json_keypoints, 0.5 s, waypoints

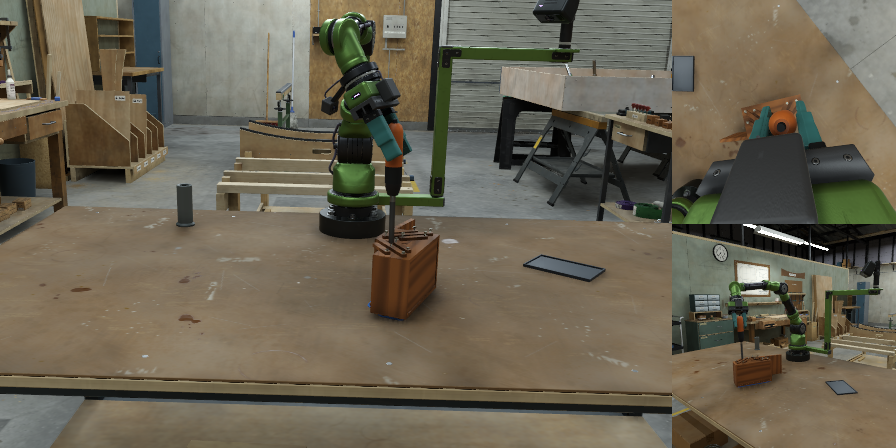R 533 63 293, 25 47 -84, 89 -46 1, 34. Camera 1688 -30 473, -97 -1 -26, -1 100 3
{"arm": {"points": [502.1, 6.1, 394.0, 508.6, 75.6, 292.7, 556.7, 50.4, 293.1]}}

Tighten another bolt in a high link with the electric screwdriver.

{"arm": {"points": [502.3, 6.4, 388.2, 524.1, 67.2, 286.6, 541.9, 57.8, 286.8]}}
